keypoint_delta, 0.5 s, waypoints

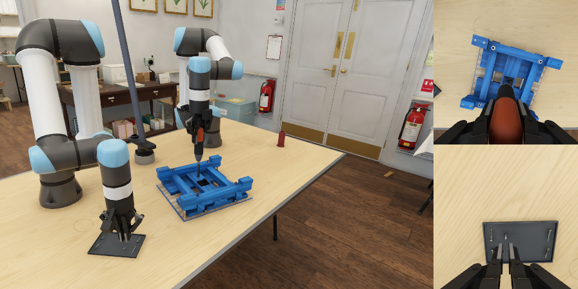R -256 567 647, 0 100 4, -100 0 9, 8. L -55 377 987, 0 100 0, 68 0 74, 36. Camera 624, 1 38 92, 100 -4 0

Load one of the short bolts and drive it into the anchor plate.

R500508505504500493495500491 L500499500476500474524499526
